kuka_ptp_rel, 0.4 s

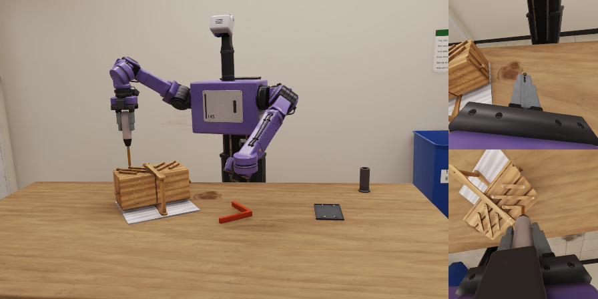R joints 136 41 50 92 -26 -101 52, 531 -244 1072, 1 0 -100, 26 -97 0, 35. L joints 99 24 34 57 45 -129 62, 469 184 899, -74 -53 -42, -39 84 -38, 2. Torso joints 730. Base. Camera 1859 765 1324, -89 -39 -21, -40 92 -4

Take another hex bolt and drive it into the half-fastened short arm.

R: GRIP(1.3)
L: PTP_REL {A1 -1.51, A2 -2.59, A3 1.60, A4 -0.09, A5 10.26, A6 9.15, A7 15.35}
L: GRIP(0.0)
